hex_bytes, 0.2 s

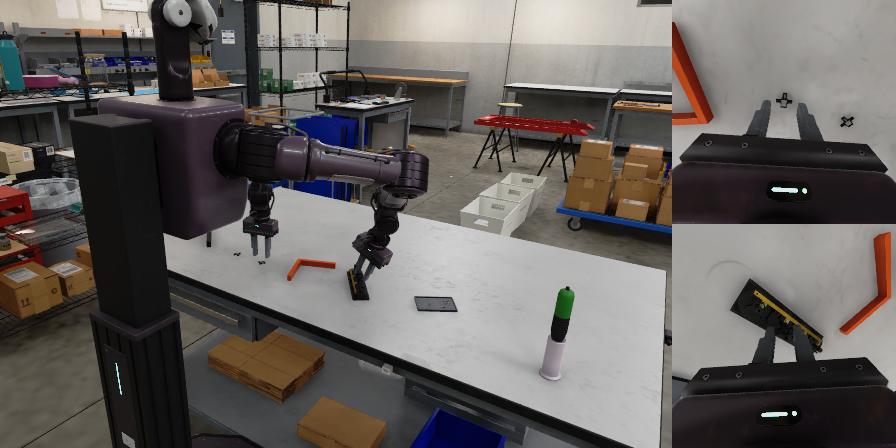R 92 661 1341, -28 93 25, -70 -38 61, 24. L -240 680 1523, 0 100 0, -94 0 33, 36. Base. Camera 719, 1 35 94, 100 -2 0

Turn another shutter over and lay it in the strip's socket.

8007F88307FE7E97F7E43800800800800800800AD0800800800
